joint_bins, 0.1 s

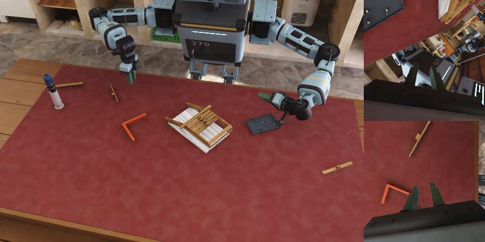R joints 115 81 -83 132 -88 93 -33, 367 -356 157, 0 0 -100, -99 10 0, 30. L joints 103 68 -89 91 -27 96 -161, 385 295 168, -56 -77 -30, 33 -54 77, 30. Torso joints 380. Base. Camera 1556 206 1241, -65 -17 -74, -22 98 -3

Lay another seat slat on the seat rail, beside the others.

125 138 128 127 127 125 137 69 128 128 128 128 128 128 128 69 128 128 128 128
